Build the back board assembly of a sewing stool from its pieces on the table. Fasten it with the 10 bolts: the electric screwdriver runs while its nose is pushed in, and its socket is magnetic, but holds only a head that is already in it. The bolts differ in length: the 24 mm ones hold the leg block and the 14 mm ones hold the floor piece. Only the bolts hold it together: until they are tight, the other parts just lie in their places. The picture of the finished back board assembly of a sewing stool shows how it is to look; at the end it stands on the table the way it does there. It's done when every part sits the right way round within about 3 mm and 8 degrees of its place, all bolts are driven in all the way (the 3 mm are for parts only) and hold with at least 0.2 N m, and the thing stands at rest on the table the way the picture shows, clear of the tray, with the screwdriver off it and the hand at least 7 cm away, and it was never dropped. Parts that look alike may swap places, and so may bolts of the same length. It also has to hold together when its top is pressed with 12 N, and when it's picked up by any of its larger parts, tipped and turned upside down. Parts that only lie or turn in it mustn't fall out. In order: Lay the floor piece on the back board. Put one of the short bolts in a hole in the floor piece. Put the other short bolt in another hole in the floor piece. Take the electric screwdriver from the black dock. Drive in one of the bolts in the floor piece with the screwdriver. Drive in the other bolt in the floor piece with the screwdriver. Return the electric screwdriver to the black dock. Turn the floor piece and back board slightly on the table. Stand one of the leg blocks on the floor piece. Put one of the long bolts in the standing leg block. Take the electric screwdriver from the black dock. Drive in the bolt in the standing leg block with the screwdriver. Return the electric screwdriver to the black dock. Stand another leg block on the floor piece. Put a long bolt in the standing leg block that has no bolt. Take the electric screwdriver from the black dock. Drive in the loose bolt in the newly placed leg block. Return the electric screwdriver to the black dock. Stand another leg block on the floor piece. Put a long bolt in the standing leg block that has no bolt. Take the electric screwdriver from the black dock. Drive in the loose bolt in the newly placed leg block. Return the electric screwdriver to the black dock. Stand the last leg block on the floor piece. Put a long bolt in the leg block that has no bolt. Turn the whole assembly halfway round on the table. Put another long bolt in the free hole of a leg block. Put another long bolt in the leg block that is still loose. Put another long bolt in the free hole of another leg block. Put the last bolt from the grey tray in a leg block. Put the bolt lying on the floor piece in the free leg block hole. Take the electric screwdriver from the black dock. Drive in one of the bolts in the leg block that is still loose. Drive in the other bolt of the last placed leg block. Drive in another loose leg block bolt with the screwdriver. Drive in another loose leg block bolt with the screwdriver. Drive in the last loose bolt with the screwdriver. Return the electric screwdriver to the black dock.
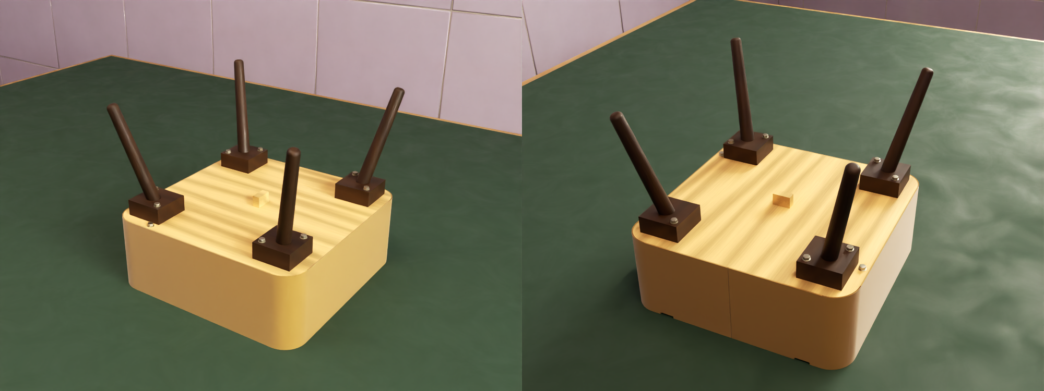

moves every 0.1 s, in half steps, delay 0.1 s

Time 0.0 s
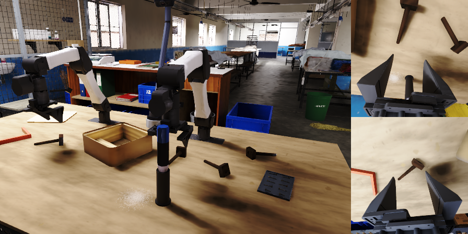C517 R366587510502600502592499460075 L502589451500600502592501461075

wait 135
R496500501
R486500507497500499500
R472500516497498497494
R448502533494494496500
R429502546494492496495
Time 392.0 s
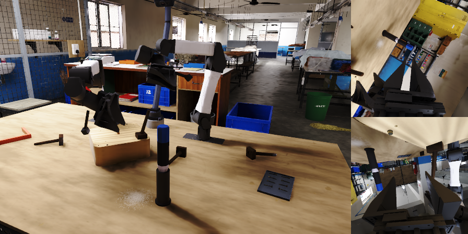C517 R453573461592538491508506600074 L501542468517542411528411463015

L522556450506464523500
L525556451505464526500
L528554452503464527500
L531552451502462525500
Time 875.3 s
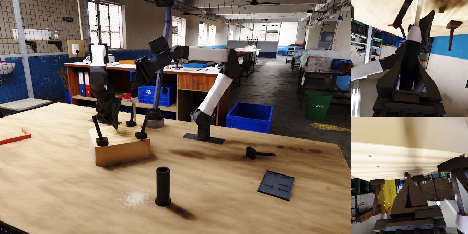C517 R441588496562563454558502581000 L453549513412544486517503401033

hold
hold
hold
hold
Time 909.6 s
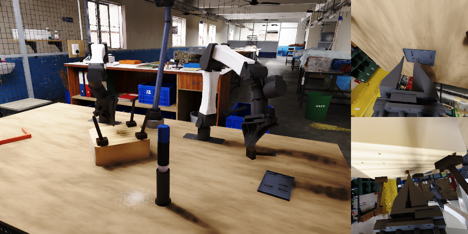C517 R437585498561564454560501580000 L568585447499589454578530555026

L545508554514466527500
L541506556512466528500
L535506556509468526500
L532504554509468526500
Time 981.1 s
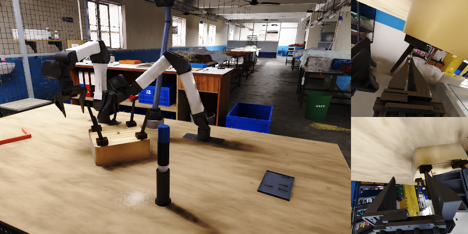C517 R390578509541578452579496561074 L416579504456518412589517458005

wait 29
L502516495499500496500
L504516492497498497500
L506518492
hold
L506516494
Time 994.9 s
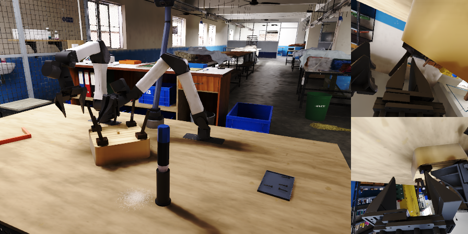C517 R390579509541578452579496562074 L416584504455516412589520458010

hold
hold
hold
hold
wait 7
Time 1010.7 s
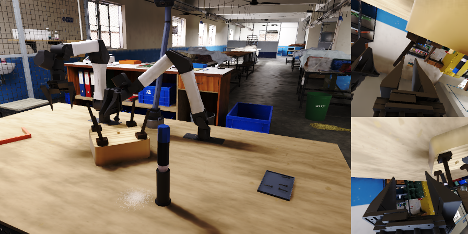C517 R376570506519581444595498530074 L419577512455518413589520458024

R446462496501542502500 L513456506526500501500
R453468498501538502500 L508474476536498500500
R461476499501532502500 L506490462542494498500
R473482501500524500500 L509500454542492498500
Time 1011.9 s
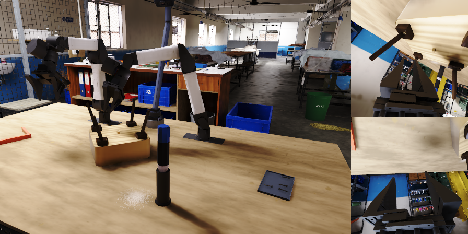C517 R364561505497580440600500495074 L428573500469574440594533492024

L527504469538476495500
L526502472537476496500
L525498474535476498500
L525496476535474498500
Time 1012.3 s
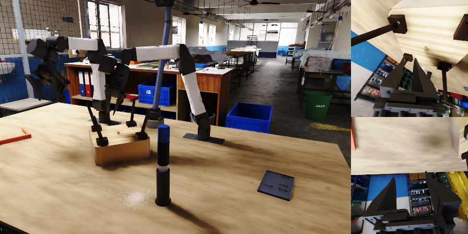C517 R364561505497580440600500495074 L433573495478587455594530512024

L525494476536472500500
L522496479535474498500
L520504484531478498500
L513514489525482493500
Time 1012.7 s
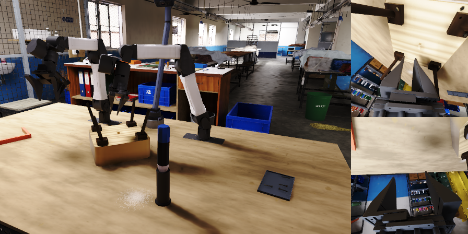C517 R364561505497580440600500495074 L438572491485595472591524533024

L513534493519488489500
L511554496516492484500
L511560500510496481500
L511558507506498481500
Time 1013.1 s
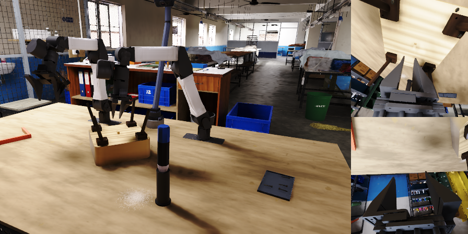C517 R364561505497580440600500495074 L440578490492598482590515540024

L511550507505498483500
L508540504504500486500
L506530504504500488500
hold
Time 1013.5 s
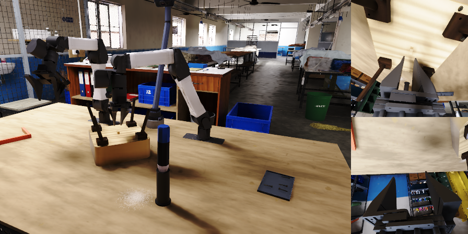C517 R364561505497580440600500495074 L441584490499599484591507541024

hold
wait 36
L496504501
L494504502
L492506501
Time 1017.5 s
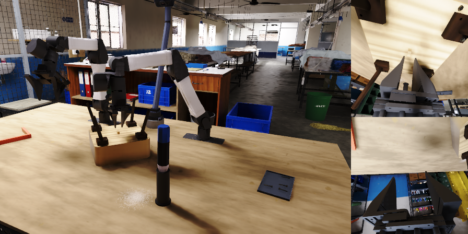C517 R364561505497580440600500495074 L441586491502599485591504541024

L492512501501500497500
L492518503502498495500
L495526504
L494522502
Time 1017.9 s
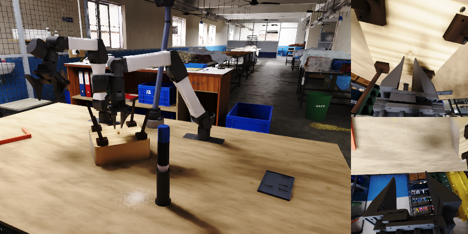C517 R364561505497580440600500495074 L441587491503599486591503541024

L494514502500500500500
L497510503500500500500
L501512504
hold
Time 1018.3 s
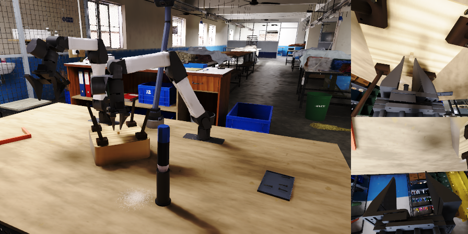C517 R364561505497580440600500495074 L440589491502599485591504541024

hold
hold
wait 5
L499502503498500501476
hold
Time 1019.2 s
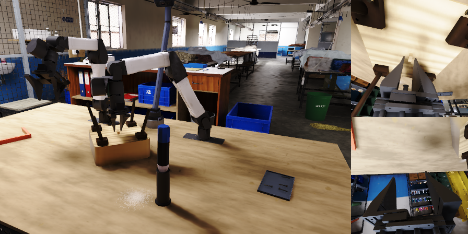C517 R364561505497580440600500495074 L440590491503599486591503541024

hold
hold
hold
hold
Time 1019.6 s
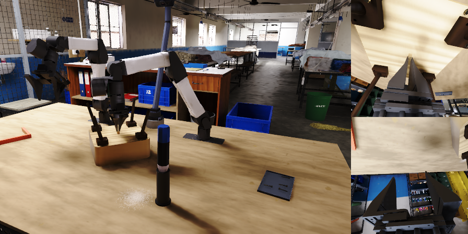C517 R364561505497580440600500495074 L440590491504599486591502541007

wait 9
L494496500499500503500
L492488501498500507500
L487480500497500510500
L484472502496500512500
L483468500496502514500
L484468502496504514500
L486468503496508514500
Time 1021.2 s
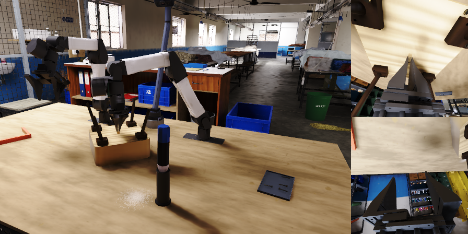C517 R364561505497580440600500495074 L440590491503599486591503541007

L486466503496514514500
L486466503496522514500
L486466503496530514500
L486464503496538514500
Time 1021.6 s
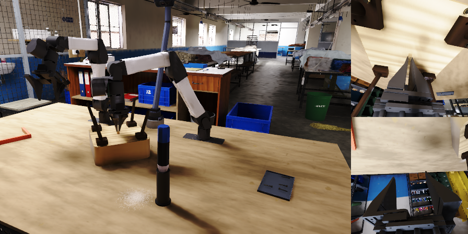C517 R364561505497580440600500495074 L440590491503599486592503538007

L487464505495546515500
L487464505495552515500
L487464505495554515500
L491464505494550513500
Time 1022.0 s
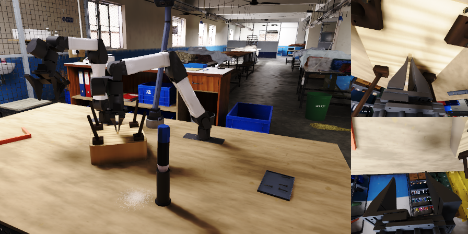C517 R364561505497580440600500495074 L440590491499599485598504520007

L492464507496546512500
L492464507496548512500
L493464509494552513500
L494464508493554511500
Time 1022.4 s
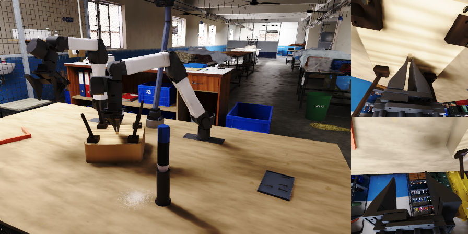C517 R364561505497580440600500495074 L439590491493599485600506495007

L494464508495552510500
L495466510495550510500
L493466509496546512500
L490468508496546512500
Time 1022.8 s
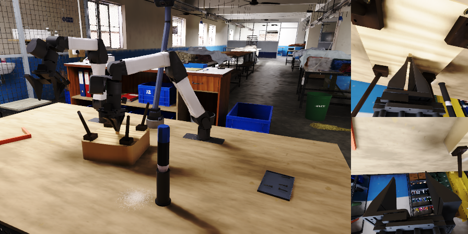C517 R364561505497580440600500495074 L440590491489598486595506469007

L490470508495550510500
L489470506495548510500
L489470504495544510500
L487470500496542512500
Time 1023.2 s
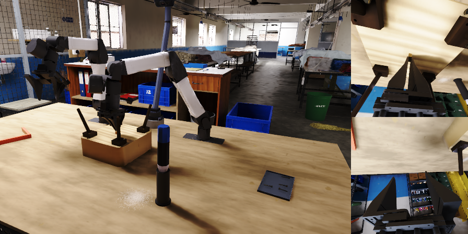C517 R364561505497580440600500495074 L440590491486598488583506445007

L485472501496544512500
L484472502496542512500
L485472501495542510500
L485472501495548510500
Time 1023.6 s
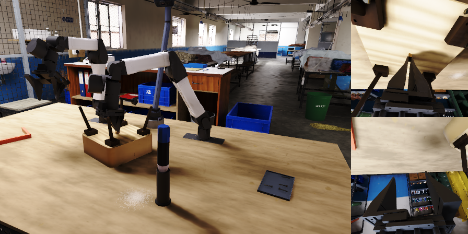C517 R364561505497580440600500495074 L440590491483598491571506430007

L485472501495548510500
L484472502495548510500
L486472503495548510500
L489472504497546510500
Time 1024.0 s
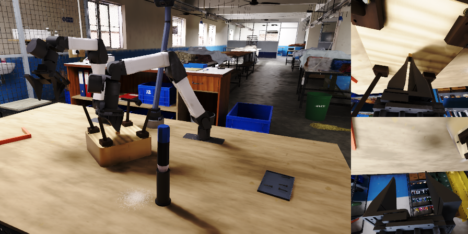C517 R364561505497580440600500495074 L440590491481598494551505414007

L491474503496550508500
L491474503494552508500
L489474504494548508500
L488474502494548508500
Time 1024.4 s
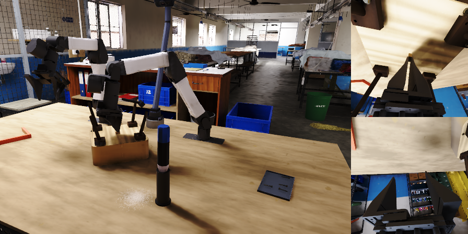C517 R364561505497580440600500495074 L440590491479598499529505404007

L490474501494548508500
L489474500495548510500
L489474500495546510500
L489476500494552508500
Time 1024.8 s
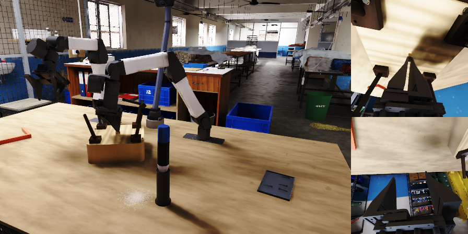C517 R364561505497580440600500495074 L440590491479598503507504400007

L489476500494556508500
L489476500494558508500
L490474501494550508500
L490474501494548508500
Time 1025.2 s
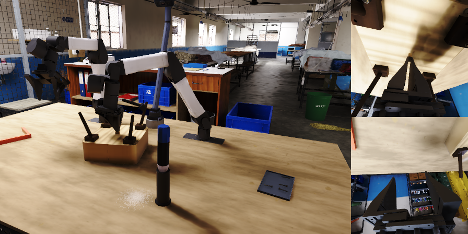C517 R364561505497580440600500495074 L440590491479598508477503403007

L490474501494546508500
L490476501494546508500
L490476501494544508500
L490476501494546508500
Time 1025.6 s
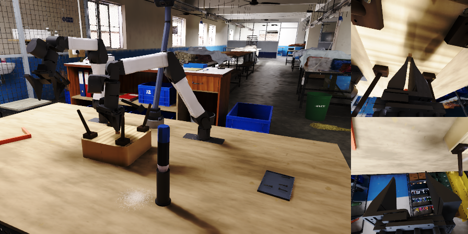C517 R364561505497580440600500495074 L440590491481598511458502409007

L490476501494552508500
L491476499494556506500
L491476499492554507500
L489476500493550509500
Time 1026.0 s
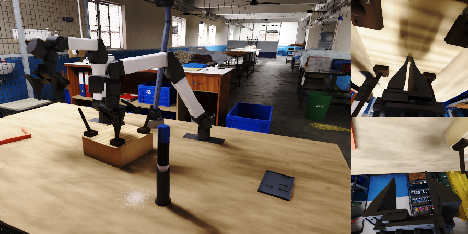C517 R364561505497580440600500495074 L440590491484598516436502423007

L487476500493548509500
L487476500493552509500
L487476500494552508500
L487476500494548508500
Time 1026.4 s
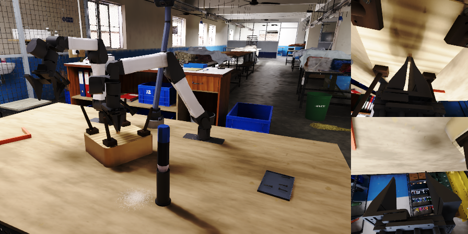C517 R364561505497580440600500495074 L440590491487598517421501439007

L487476500494542508500
L488478502496536508500
L490484501498532507500
L491488503498526505500
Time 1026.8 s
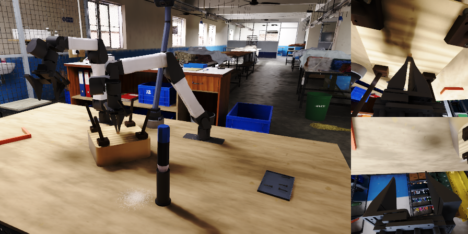C517 R364561505497580440600500495074 L440590491491598519409500458007

L491492505499522504500
L493496505499518503500
L493496505499518503500
hold
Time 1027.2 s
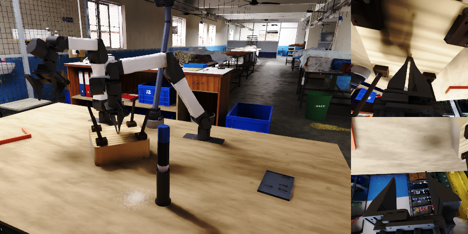C517 R364561505497580440600500495074 L440590491492598520407500463007

hold
hold
L493496505
hold
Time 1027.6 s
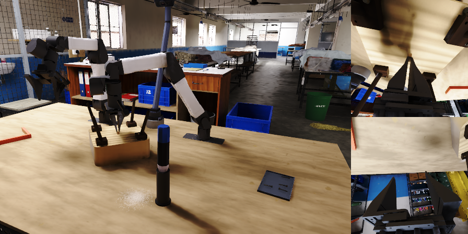C517 R364561505497580440600500495074 L440590491492598520407500463007

hold
L493496505499518503515
L493498505501518502513
L496502506
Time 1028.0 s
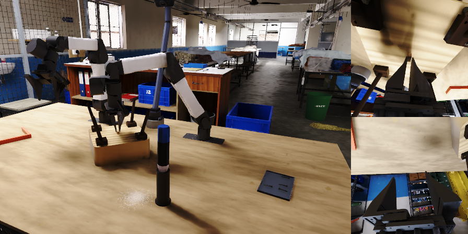C517 R364561505497580440600500495074 L440590491492598520406499465021

L496504506502508499500
L498506507501506497500
hold
hold
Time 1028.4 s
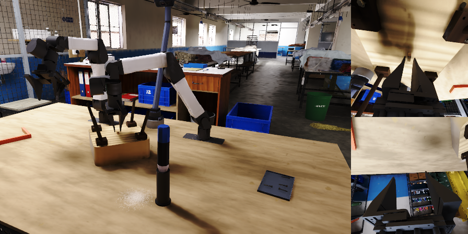C517 R364561505497580440600500495074 L440590491493598520405500468020

hold
hold
hold
hold
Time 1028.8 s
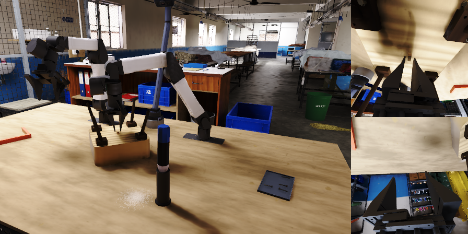C517 R364561505497580440600500495074 L440590491493598520405500468020

hold
hold
hold
hold
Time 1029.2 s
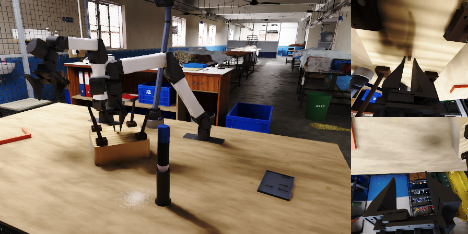C517 R364561505497580440600500495074 L440590491493598520405500468020

hold
hold
hold
hold
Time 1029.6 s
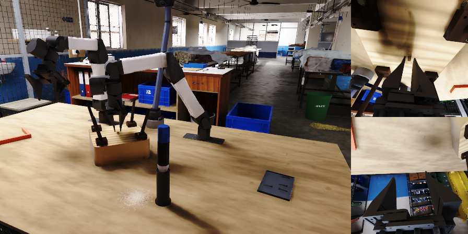C517 R364561505497580440600500495074 L440590491493598520405500469020

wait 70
L497494503501502502500
L496480501498502505500
L496466501496502508500
L497450499494502513500
L497434499491502518500
L497420497490500520500
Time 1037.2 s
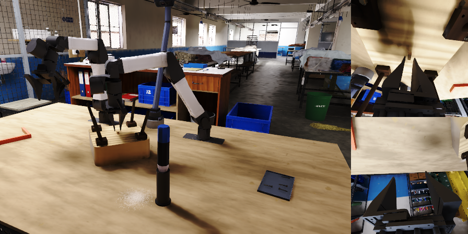C517 R364561505497580440600500495074 L440588491491598519405498468020

L494412489490498525500
L492408484487496528503
L496402482486494533500
L498396477485490535493
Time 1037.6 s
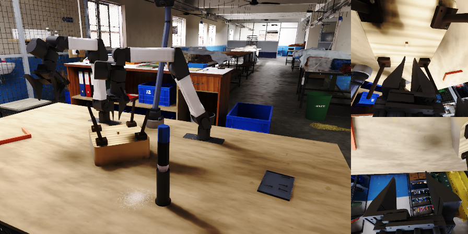C517 R364561505497580440600500495074 L439575490478597514407484468023

L503392473484488538500
L507392472484484538500
L513400466485480535500
L519418459489476529500
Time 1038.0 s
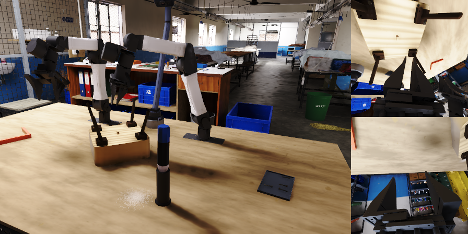C517 R364561505497580440600500495074 L439556485456590502416459464016

L524450447494470519500
L525480438500464511500
L531496432504458505500
L537502430508454504500
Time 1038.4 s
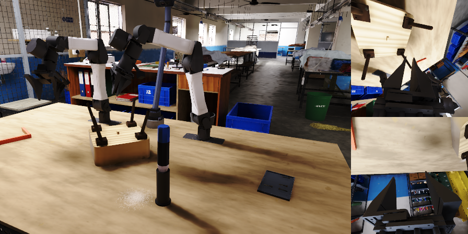C517 R364561505497580440600500495074 L443548476447585491429450450016

L539508429508454504500
L535512430508456504500
L535516430509456501500
L537524432510454499500
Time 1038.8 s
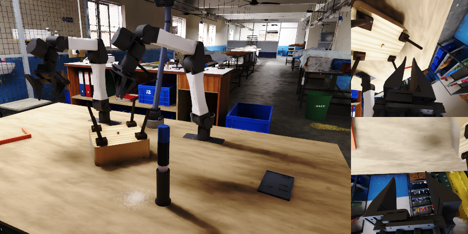C517 R364561505497580440600500495074 L450549466449584482444452432016

L542520432509454501500
L547516435507454502500
L550512438508456504500
L551514440508454504500
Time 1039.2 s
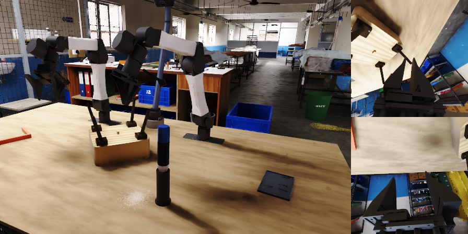C517 R364561505497580440600500495074 L458553455455586474465457417016

L551514441508454504500
L552514443506454504500
L554512443506454504500
L558512443506454504500
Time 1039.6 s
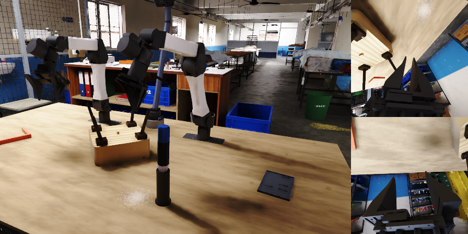C517 R364561505497580440600500495074 L469556444463587467494462408016

L560514447506454504500
L557516452504456505500
L557516452504454505500
L559520451506454504500
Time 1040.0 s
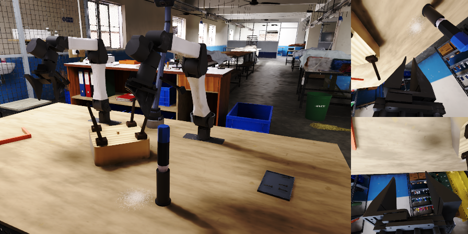C517 R363561505497580440600500495074 L480558436470587460521465409016

L562524453506454504500
L562522455504456505500
L564516458503456508500
L563516463504456505500
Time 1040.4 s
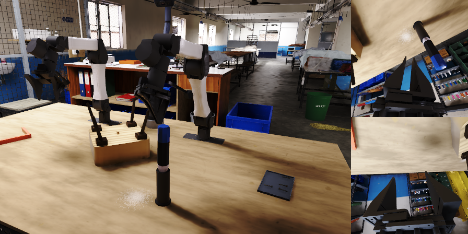C517 R363561505497580440600500495074 L489561429478588457544469415016

L565520467504456505500
L565520467504456505500
L570520469502454506500
L570524471504454505500
